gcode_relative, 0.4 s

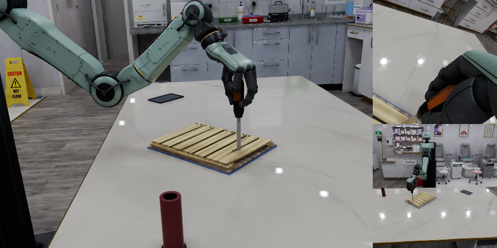R 776 4 176, 0 0 -100, 86 -52 0, 19, tips 21 38 148, 31 74 150, 8 78 149, -13 51 67. Base. Camera 870 -999 445, -23 92 -32, 97 22 -5

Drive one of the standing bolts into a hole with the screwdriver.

G91 G1 X-0.6 Y-0.2 Z-3.4 A0.0 B0.0 C0.0 S4.7
